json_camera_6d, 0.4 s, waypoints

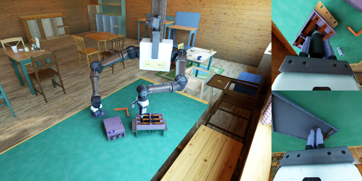R -379 220 1553, -17 77 62, -62 41 -67, 4. L 47 150 1236, -1 85 53, -53 -45 72, 37. Base. Camera 1024, 0 -85 -53
{"right": {"position": [-0.379, 0.220, 1.553], "rotation": [0.769, 0.496, -0.403, -0.616, 0.409, -0.673], "gripper": 0.004}, "left": {"position": [0.047, 0.150, 1.236], "rotation": [-0.848, 0.278, -0.451, -0.529, -0.454, 0.717], "gripper": 0.037}, "base": [0.000, 0.000, 0.000]}

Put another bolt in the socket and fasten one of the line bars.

{"right": {"position": [-0.379, 0.177, 1.527], "rotation": [0.769, 0.496, -0.403, -0.616, 0.409, -0.673], "gripper": 0.000}, "left": {"position": [0.048, 0.155, 1.239], "rotation": [-0.848, 0.272, -0.455, -0.530, -0.451, 0.718], "gripper": 0.000}, "base": [0.000, 0.000, 0.000]}
